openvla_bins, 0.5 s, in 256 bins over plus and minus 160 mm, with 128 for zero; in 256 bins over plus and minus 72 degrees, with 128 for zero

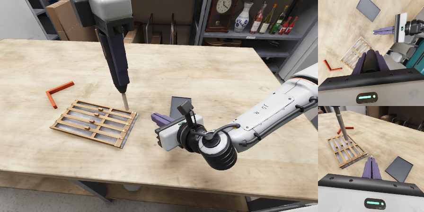R -12 40 501, -49 -18 85, 84 -34 42, 2. L -98 -76 349, 0 67 75, 61 59 -53, 36. Base. Camera 491, 0 -67 -74

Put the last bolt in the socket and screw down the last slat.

113 116 138 132 127 120 11 128 128 128 128 128 128 53 128 128 128
